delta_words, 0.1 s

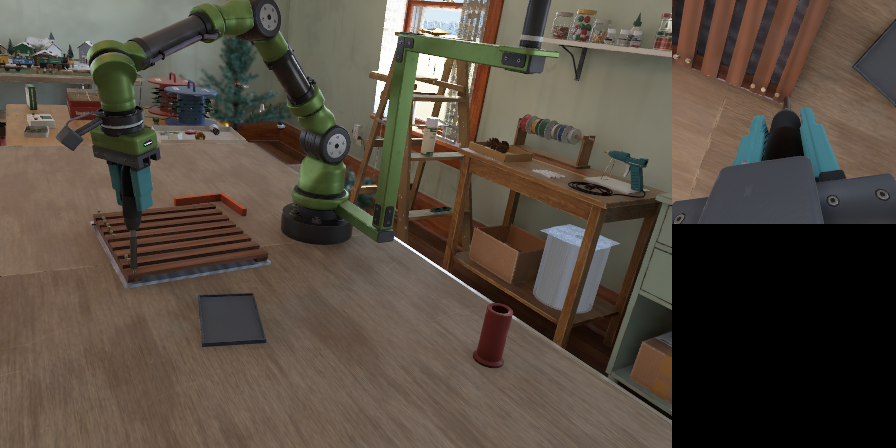R -304 317 856, 7 99 15, 90 0 -43, 32. Camera 476, 4 36 93, 99 -11 0

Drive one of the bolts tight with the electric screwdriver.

R down 3 away 1 tipaway 0 close 32
